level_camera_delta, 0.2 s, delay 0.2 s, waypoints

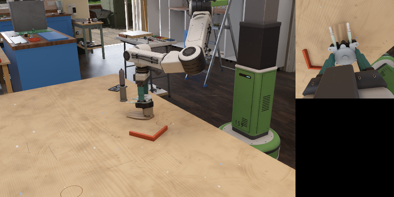R -42 528 1427, -1 100 -1, 27 1 96, 66. Base. Camera 645, -1 36 93, 100 4 0

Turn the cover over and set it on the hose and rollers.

R500506500500499500490 B500500500
